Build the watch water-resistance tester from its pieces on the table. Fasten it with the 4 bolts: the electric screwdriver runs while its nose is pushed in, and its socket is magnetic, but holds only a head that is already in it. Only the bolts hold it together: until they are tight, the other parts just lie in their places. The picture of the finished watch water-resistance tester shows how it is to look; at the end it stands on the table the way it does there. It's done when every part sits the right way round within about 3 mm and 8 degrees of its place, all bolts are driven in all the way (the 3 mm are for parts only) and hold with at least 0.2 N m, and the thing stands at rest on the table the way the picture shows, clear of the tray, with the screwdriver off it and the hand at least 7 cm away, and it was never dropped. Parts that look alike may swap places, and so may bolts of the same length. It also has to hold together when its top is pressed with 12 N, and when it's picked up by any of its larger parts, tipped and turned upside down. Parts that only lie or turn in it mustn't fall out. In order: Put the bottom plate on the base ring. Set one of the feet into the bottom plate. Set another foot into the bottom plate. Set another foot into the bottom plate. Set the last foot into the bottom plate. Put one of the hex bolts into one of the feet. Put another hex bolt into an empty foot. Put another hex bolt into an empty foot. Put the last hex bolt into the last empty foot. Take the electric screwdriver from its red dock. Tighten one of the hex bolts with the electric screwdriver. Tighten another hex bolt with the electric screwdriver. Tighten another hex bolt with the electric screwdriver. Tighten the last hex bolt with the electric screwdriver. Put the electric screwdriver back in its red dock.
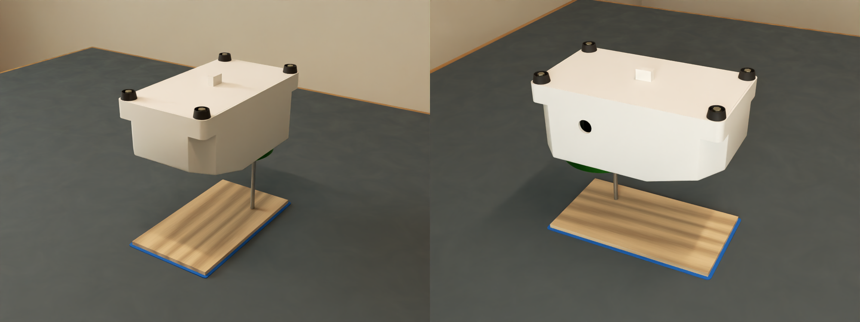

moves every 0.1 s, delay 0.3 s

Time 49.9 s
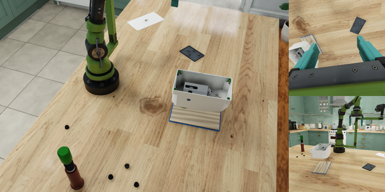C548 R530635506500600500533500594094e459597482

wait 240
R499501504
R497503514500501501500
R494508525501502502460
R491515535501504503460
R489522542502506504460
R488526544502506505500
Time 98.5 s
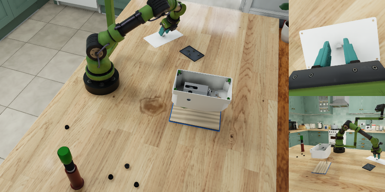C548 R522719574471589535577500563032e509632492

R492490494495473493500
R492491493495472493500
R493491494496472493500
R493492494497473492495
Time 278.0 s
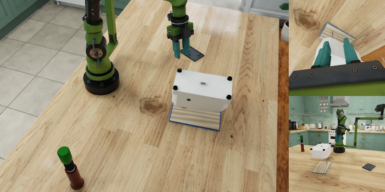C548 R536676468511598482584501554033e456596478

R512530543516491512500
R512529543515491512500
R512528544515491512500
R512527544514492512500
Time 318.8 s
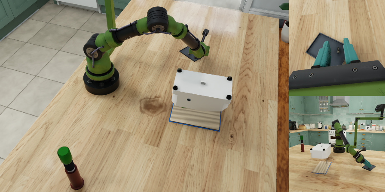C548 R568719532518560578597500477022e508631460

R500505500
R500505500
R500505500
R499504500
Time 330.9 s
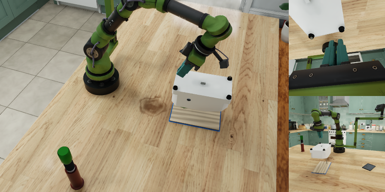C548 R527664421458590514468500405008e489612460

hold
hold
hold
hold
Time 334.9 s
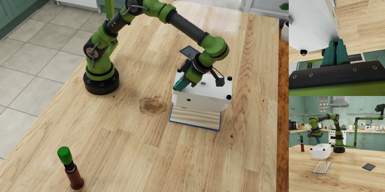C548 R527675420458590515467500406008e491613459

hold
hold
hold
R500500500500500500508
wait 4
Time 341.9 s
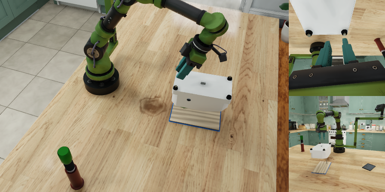C548 R528665429461592496510500401028e481605469

R504506521502470496500
R504507521503470497500
R505508521503470497500
R505509520504470497500
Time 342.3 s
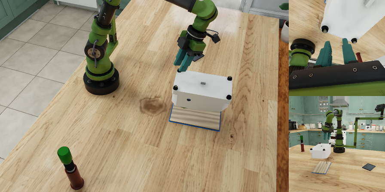C548 R529667439473595482554500416028e471600473

R504509520504469497500
R504509519504469498500
R505508518504470498500
R505508517505470499500
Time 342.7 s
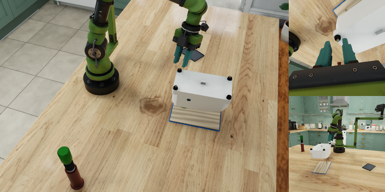C548 R531671448486597478585500448028e464598475

R505508517505470500500
R505509517505470500500
R504510518505470500500
R504510518505469501500
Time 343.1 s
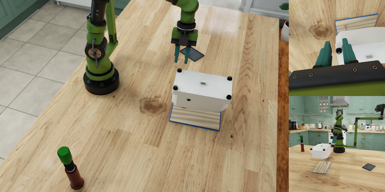C548 R533675456498598481600501492028e460597476

R505509517504469501500
R506509517504470502500
R506510517504470502500
R505510517504469503500
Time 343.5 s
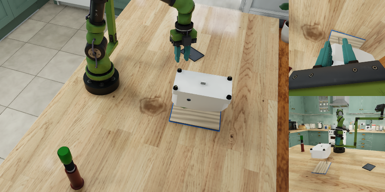C548 R535679463504599488593500537028e459597476

R505510517503469503500
R505508515503472503500
R503504509502482502500
hold
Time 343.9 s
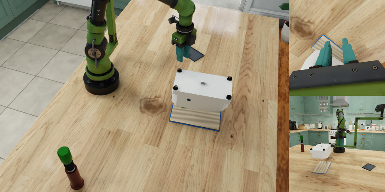C548 R537683471504600496567500575028e463598476

hold
hold
R500501500500499500500
R502504506501489502500
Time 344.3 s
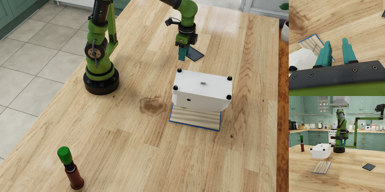C548 R538684474502600499549500587028e465598476

R504508512501477504500
R505510515501470504500
R505510517501469504500
R505510516501469504500
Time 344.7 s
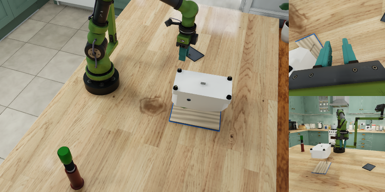C548 R539686477499600500534500594028e468599476

R506510516500469504500
R506510516499470505500
R506510515499470505500
R506510515499469504500e517509499
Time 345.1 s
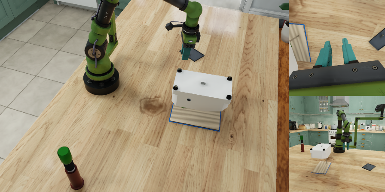C548 R541691484493600499487500599028e475601476

R507511516498469503500
R507510516497470503500
R507510516497470504500
R508510516497469503500
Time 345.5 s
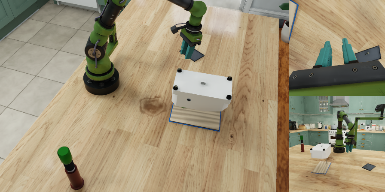C548 R544695490488599492445500583028e482605477

R507511516497469502500
R507511516496470502500
R507512517496470502500
R507512518496470501500
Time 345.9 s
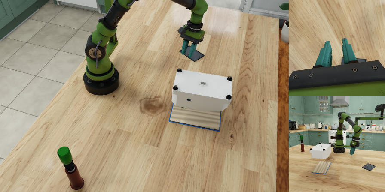C548 R547699497490598482413500550028e488609480

R507512517496469500500
R508512517495469500500
R508512518495470500500
R508512518496470499500
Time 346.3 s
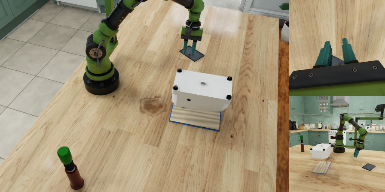C548 R550705505498596473400500506028e492612485

R508512518496469498500
R508511519496469498500
R508511519496470498500
R509511519497471497500
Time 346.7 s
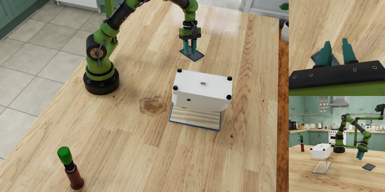C548 R553710513513594469408499461028e495615489

R509511520498471497500
R508511518498474497500
R507510516498479497500
R506508514499487498500
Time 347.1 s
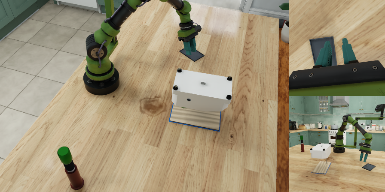C548 R557715521529592474434499425028e496616492

R506505513500494499500
R504503508
hold
hold
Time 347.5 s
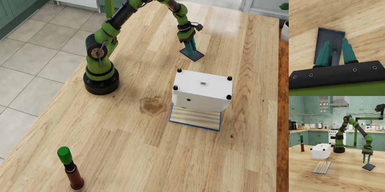C548 R560718528537591479452499412028e497619494

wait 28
R500501500500500500481
R500503501500501500500
R500505501
R501506501500502500500
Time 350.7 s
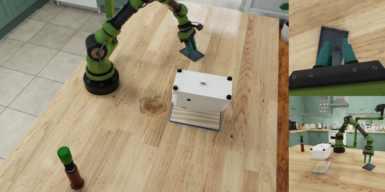C548 R560719528537591479452500412028e498619494

R501506500
R500506500500501500500
R499505500500501500500
R500506500
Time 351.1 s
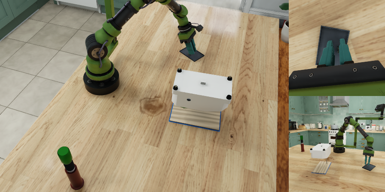C548 R560721529537591478450500413009e499621496

R500506500
R500505501
R500504501
R500502500
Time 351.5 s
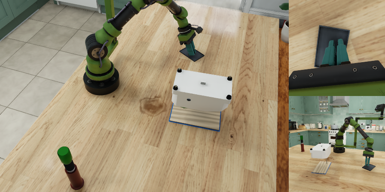C548 R560724529536591478449500414009e500622496

hold
R500500500500500500491
hold
hold
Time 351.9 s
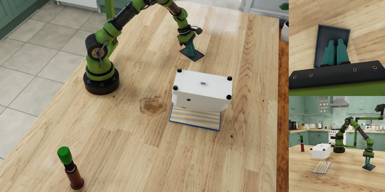C548 R560725529536591478449500414009e500622497

hold
hold
hold
hold
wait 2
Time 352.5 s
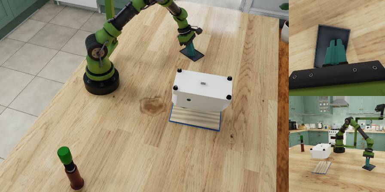C548 R560725529536591478449500414003e500622497

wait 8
R502497501500499500500
R505493502500497500500
R506495502500497500500
R504503501
R501508500500500500514
R500505500500500500506
hold
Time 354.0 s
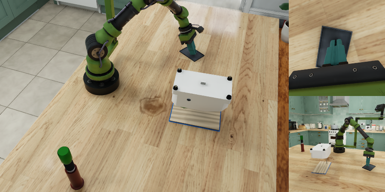C548 R562723529537591479452499412003e500623496

hold
hold
hold
hold
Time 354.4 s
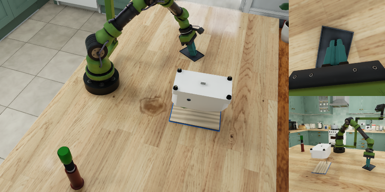C548 R562725529537591479452499412007e501623496

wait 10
R500500501
R500496501
R500491501
R501489500499500498500
R500491500497500495526
R497494500494500489500
R495494500491500484500
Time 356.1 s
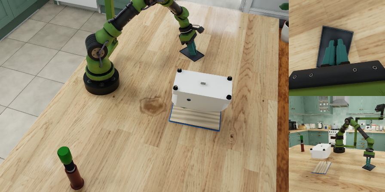C548 R562722530537590479452500412007e499622496

R495494501490500482500
R496494501491500484500
R497495502493500488500e493503516
R497497501495500492500
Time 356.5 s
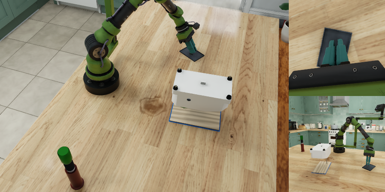C548 R561719530553580471452500412020e493620505

R498499501497500496500
hold
hold
hold
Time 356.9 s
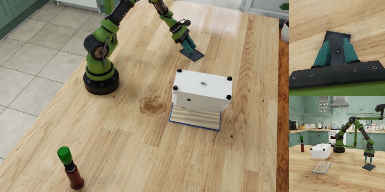C548 R559717530565567464452500412033e491620510

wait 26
R500501500500500500479
R501503500
R501505501
R501505501
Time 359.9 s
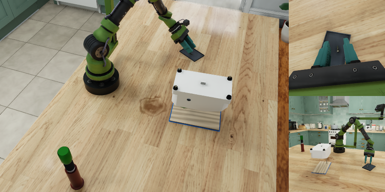C548 R559718530565567464452499412033e491621510

R501504501
R500504501
R500505501
R500505500
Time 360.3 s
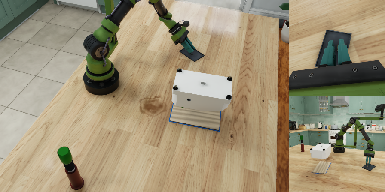C548 R560720531565567464452499412012e492622511

R500505500
R500505500
R500505500
R500504500
